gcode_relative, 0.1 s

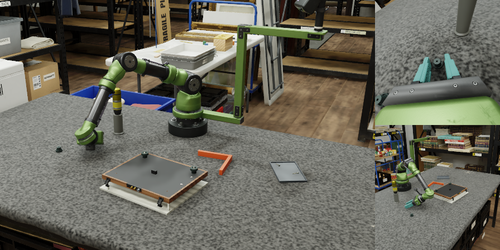R 303 -268 18, -76 -45 -47, -50 86 0, 36. Camera 1615 794 731, -84 -41 -36, -44 90 1

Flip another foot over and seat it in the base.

G91 G1 X0.0 Y0.0 Z0.0 A0.0 B0.0 C0.0 S0.1
